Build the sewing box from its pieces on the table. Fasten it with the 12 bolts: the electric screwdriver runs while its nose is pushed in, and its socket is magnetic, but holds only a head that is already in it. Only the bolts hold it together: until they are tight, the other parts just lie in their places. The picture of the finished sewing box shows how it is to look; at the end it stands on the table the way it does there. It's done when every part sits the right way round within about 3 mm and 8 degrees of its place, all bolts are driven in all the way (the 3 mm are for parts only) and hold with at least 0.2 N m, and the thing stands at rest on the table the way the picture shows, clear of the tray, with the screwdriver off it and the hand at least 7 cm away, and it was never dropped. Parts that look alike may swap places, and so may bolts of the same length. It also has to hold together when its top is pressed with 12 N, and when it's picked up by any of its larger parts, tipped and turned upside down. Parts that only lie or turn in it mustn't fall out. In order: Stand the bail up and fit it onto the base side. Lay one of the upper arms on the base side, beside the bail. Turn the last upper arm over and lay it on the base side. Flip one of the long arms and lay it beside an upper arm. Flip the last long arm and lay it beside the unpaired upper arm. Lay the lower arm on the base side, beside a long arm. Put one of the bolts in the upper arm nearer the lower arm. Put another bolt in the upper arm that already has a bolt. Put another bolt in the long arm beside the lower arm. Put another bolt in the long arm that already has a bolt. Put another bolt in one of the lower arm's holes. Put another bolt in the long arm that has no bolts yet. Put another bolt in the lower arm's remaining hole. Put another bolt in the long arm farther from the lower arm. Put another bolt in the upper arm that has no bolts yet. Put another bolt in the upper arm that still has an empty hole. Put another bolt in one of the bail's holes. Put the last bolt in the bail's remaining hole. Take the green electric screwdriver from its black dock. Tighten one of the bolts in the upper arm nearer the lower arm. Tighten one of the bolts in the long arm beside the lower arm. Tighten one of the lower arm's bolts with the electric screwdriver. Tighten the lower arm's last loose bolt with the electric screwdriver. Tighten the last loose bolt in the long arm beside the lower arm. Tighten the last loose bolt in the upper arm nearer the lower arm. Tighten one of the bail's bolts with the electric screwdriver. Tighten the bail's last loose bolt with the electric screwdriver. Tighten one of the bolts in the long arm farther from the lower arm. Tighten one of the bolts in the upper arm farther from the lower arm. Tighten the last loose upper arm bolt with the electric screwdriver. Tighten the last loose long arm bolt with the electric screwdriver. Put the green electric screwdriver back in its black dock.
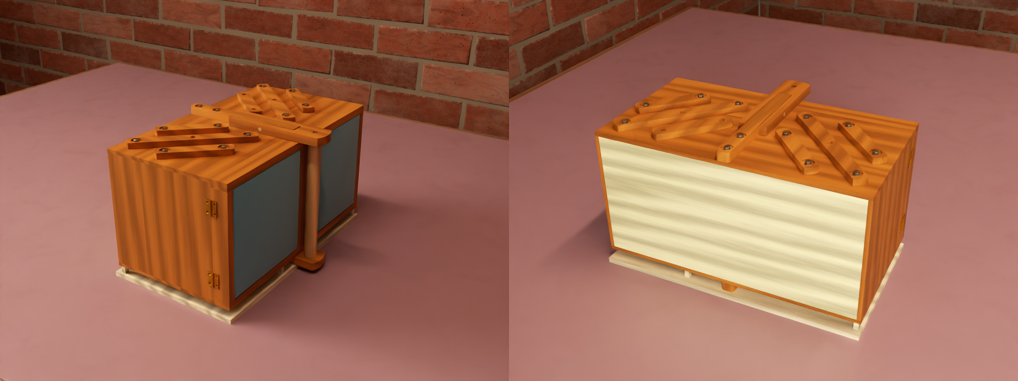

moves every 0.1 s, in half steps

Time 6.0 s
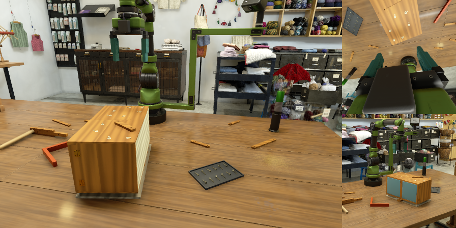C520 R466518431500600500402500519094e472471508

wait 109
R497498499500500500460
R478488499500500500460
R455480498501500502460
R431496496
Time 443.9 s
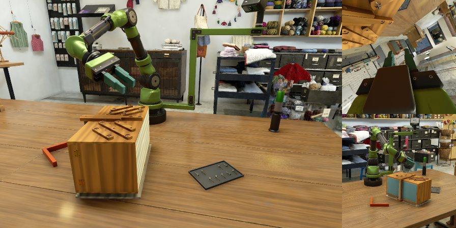C520 R472534400579550465556464575031e452478491

R584510474549486518500
R587518475546488524500
R589526478543492531500
R590532480538496534500
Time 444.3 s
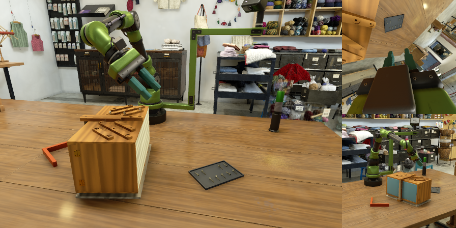C520 R492538395569572492559452565031e458483478

R588536481531500538500
R586538480525502539500
R586538480516504539500e559530454
R587542482509506536500
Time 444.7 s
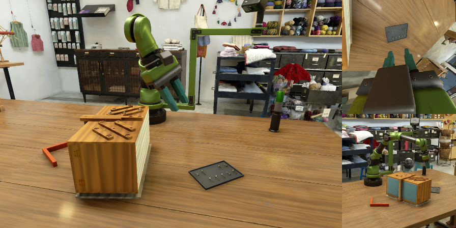C520 R511546391545589504573460556031e470489466

R588544484502506536500
R587548487498506533500
R584552489494508529500
R580558491489508525500
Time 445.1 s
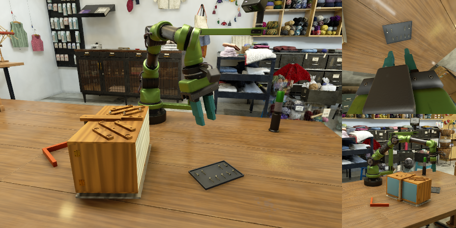C520 R529557388523597501583480552031e486496460

R578562494487506521500
R571568496488506519500
R563576498487504514500
R554584501489504509500
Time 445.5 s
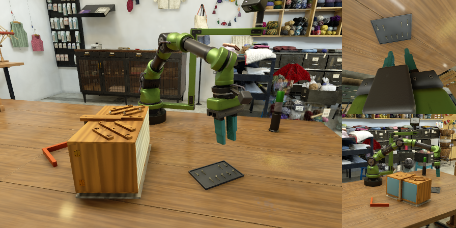C520 R544573388510599492586495550031e499503459

R542592501492502507500
R530592499493502504500
R516582500
R507562500498500501500
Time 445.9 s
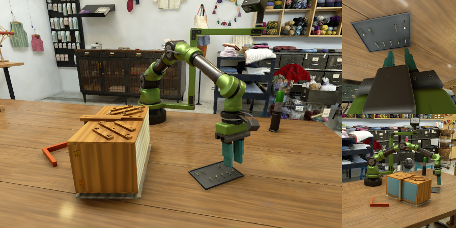C520 R549589388508599488587499549031e506509458

R500532500
R500508500
R500500500
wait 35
R500500500500500500480
R500504500
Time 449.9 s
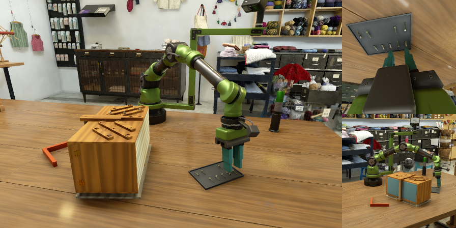C520 R550594388507599488587500550031e507511457

R500508500
R500512500
R500516500500502500500
R502520499
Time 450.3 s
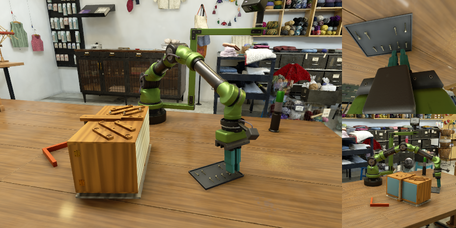C520 R550596388507599488587500549011e507512457

R502522499
R501518497
R500514500
R500510500
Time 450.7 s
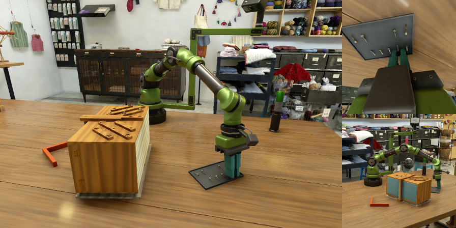C520 R550600388507599488587500549011e508514456

R500506500
hold
R500502500500500500489
hold
hold
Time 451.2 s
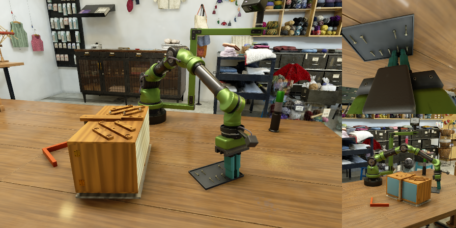C520 R550601388507599488587500549009e508514456

hold
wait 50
R500500500
R496478500e487488501
R488446503503498498500
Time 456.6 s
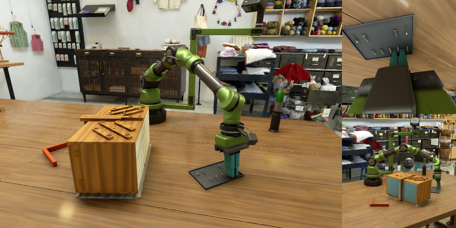C520 R549597388507599488587500549006e507514456

R466424506508494498500
R445420513514492496500
R429426521518490492500
R418436527521486488500
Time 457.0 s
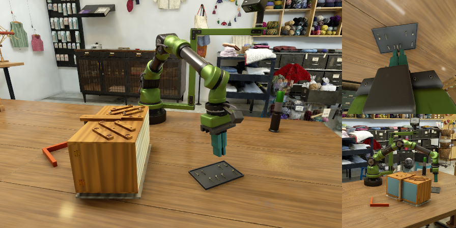C520 R537581391512599498584490554006e497504458

R413444534520484484500
R414448538520484479500
R415450545518484476500
R417452548515484470500
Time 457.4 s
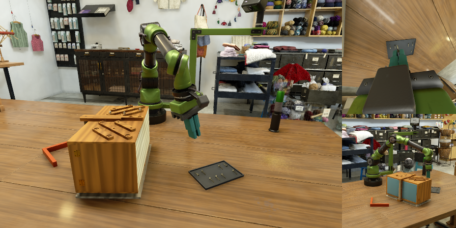C520 R520571398525596512575473560006e481494461

R420452553510484466500
R423452559505484460500
R428452560498484457500
R436450560494486453500
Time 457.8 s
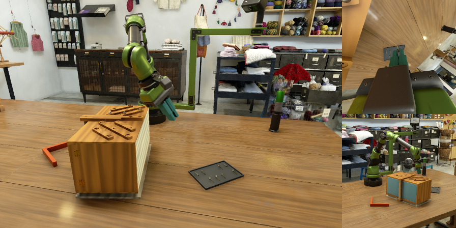C520 R502560412552583519554451568006e466485472

R444452558486490452500e440470565
R450456554477496453500
R456460548470500457500
R461464544468502461500
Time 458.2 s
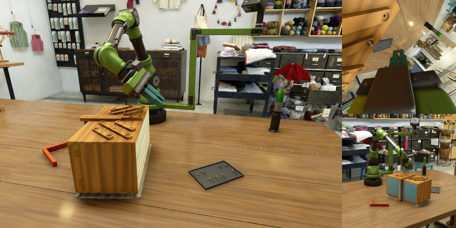C520 R492550423576564506536450579006e456479486

R463468540464506465500
R464472534459510468500
R466476529456512472500
R467482524455514478500
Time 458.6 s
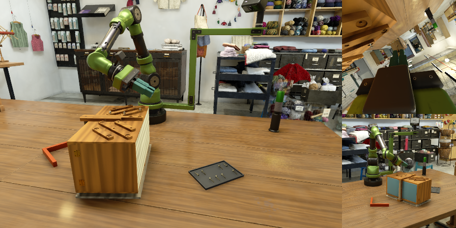C520 R484545430588544483533469589006e456475498

R467490519454518485500
R470500515455522489500
R474508511461520493500
R478516506468516497500
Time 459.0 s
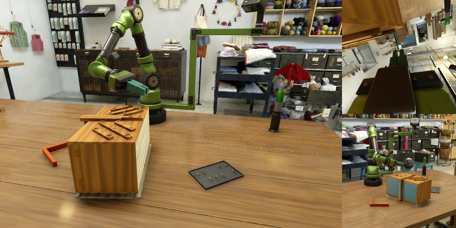C520 R478545433586528458545494589006e457473504

R482524501479512500500
R489530497488508500500
R496522498494504501500
hold
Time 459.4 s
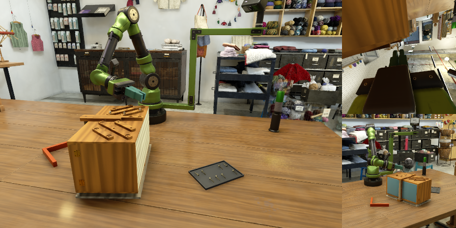C520 R476550433584525451550502587006e453475502

R500500500
hold
hold
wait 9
R498506501
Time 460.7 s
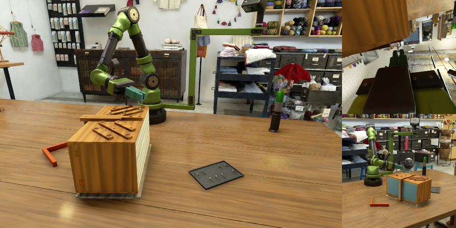C520 R476550433584525451550502587006e453475502

R498512501
R498512501
R500508500
R500506500
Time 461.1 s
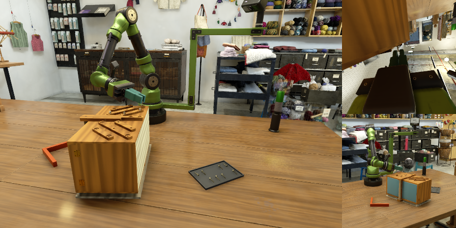C520 R476552433584525451550502587006e451475501

R502504499
R503504498
hold
R502502499500500500500
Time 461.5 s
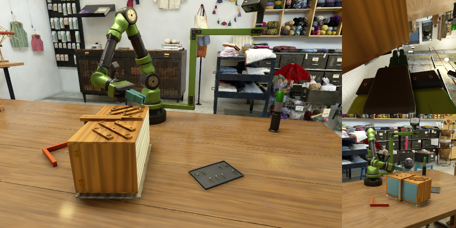C520 R476553433584525451550501587006e451476501

hold
R500502500
hold
hold
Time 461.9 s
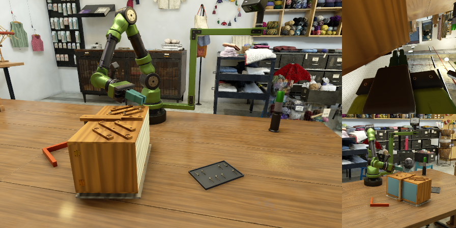C520 R476553433584525451550501587006e450476500

hold
hold
hold
hold
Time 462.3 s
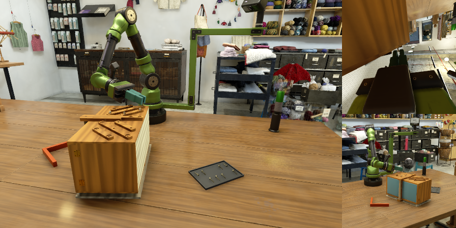C520 R476553433584525451550501587006e450476500

hold
hold
hold
hold
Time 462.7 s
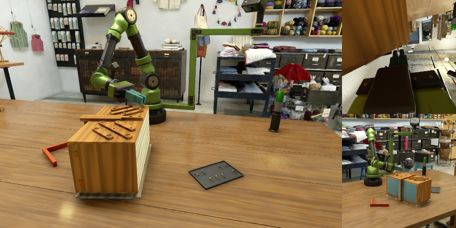C520 R476553433584525451550501587006e450476500

hold
hold
hold
hold
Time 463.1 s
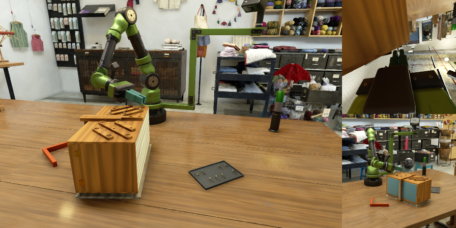C520 R476553433584525451550501587006e450476500

hold
hold
hold
hold
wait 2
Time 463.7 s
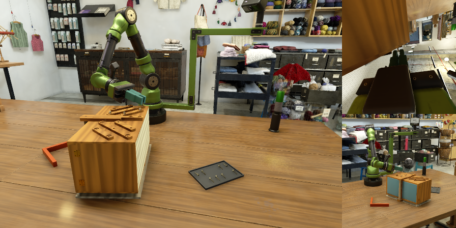C520 R476553433584525451550501587006e450476500

hold
hold
hold
hold
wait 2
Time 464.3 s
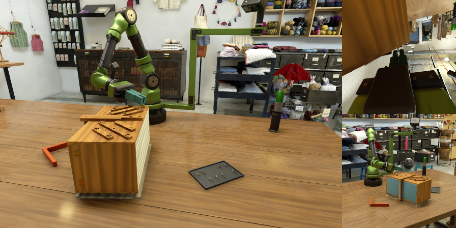C520 R476553433584525451550501587006e450476500

hold
hold
hold
hold
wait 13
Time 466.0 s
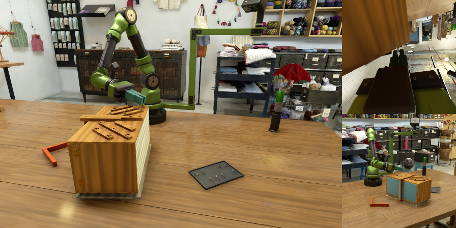C520 R476553433584525451550501587006e450476500

hold
hold
hold
hold
hold
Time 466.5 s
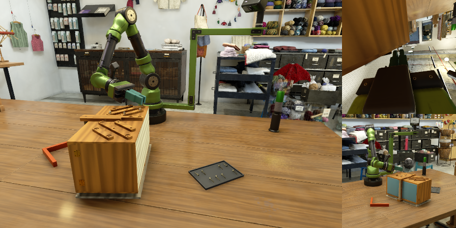C520 R476553433584525451550501587006e450476500

hold
R500500500500500500515
R500500500500500500504
R500498500
R500492500
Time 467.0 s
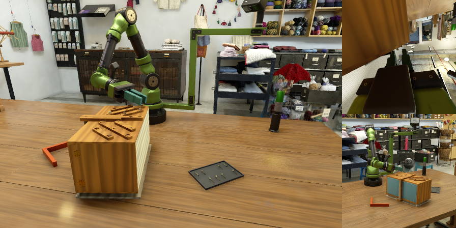C520 R476553433584525451550501587020e450476501

R502482499498498501511
R508468502496490505500
R517458506494478510500
R530462504489464518500
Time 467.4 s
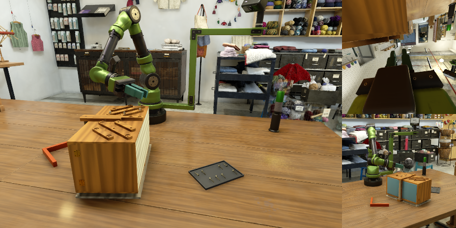C520 R477548433586526455545504589018e455474503

R537476497485454522500
R542490492485450522500
R538500490483450522500
R537506488483452522500
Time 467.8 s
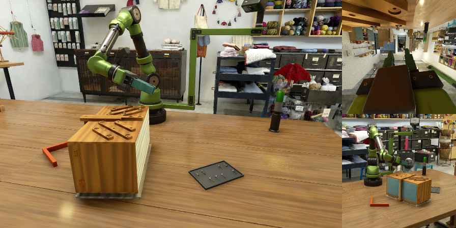C520 R486543432591539486506521598031e455475499

R536510486481452523500
R535516484481450523500
R534520483481450523500
R536524482481452523500
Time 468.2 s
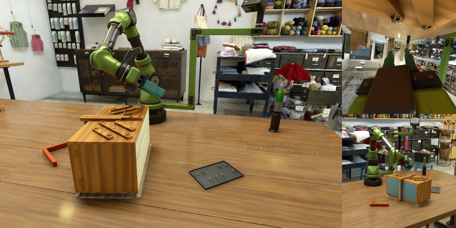C520 R493546429585552510471531591031e452479489

R536526479480452521500
R537530476480452521500
R538532473477452520500
R540534472477452520500
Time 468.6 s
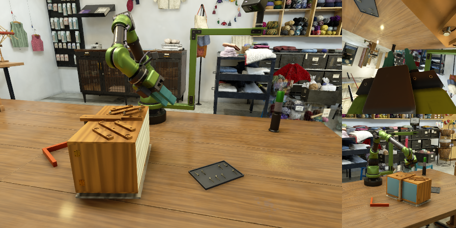C520 R502553423565569531432535564031e453484477

R541536471477452520500
R545536469477452520500
R546538468477452520500
R549540469477452520500
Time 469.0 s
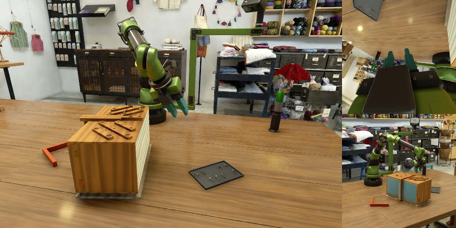C520 R510560418544582537412532534031e461491465

R553542467476452519500
R557542467476452519500
R562546467475452517500
R567552468475452517500
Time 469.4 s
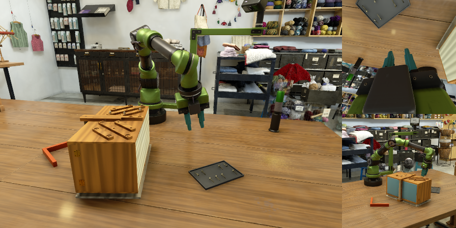C520 R524570410515593532403520489031e476499456

R570558469473454518500
R567568473474458515500e570546480
R560576479479462512500
R543576487486474508500
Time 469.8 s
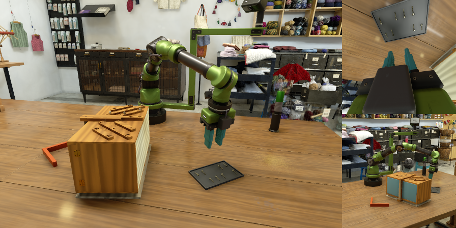C520 R538584404496598517410504457031e491510451

R524568493491488505500
R507542496496496500500
R502516499
hold
